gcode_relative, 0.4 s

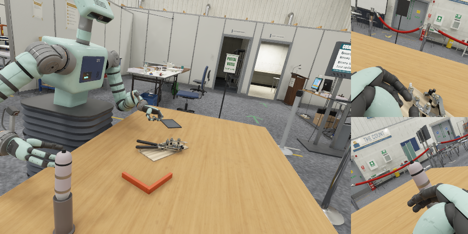R 372 -535 154, 70 65 -29, 69 -72 6, 70, tips 13 -2 105, 17 81 105, 3 81 105. L 482 -15 107, 44 -74 -50, -86 -51 0, 4, tips 15 -27 90, 15 -52 91, 5 -36 62. Base. Camera 739 -944 449, -16 94 -30, 97 21 14

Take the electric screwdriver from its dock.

T1 G91 G1 X8.1 Y-76.5 Z9.2 A8.9 B-10.1 C-8.6 S70.1
T2 G91 G1 X0.0 Y0.0 Z0.0 A0.0 B0.0 C0.0 S4.0
